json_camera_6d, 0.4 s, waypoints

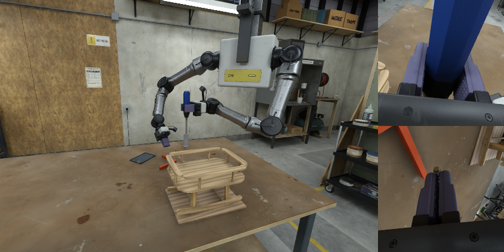R -140 116 1097, 38 85 -37, 55 -53 -65, 2. L -21 -95 930, -87 11 -48, -49 -23 84, 32. Base. Camera 519, 3 -97 -25
{"right": {"position": [-0.140, 0.116, 1.097], "rotation": [0.744, -0.039, 0.668, 0.553, -0.525, -0.647], "gripper": 0.002}, "left": {"position": [-0.021, -0.095, 0.930], "rotation": [0.020, -0.967, -0.256, -0.490, -0.232, 0.840], "gripper": 0.032}, "base": [0.000, 0.000, 0.000]}

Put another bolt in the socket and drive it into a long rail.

{"right": {"position": [-0.102, 0.110, 1.065], "rotation": [0.897, -0.350, 0.271, 0.029, -0.564, -0.825], "gripper": 0.005}, "left": {"position": [-0.021, -0.095, 0.930], "rotation": [0.020, -0.967, -0.255, -0.491, -0.232, 0.840], "gripper": 0.020}, "base": [0.000, 0.000, 0.000]}
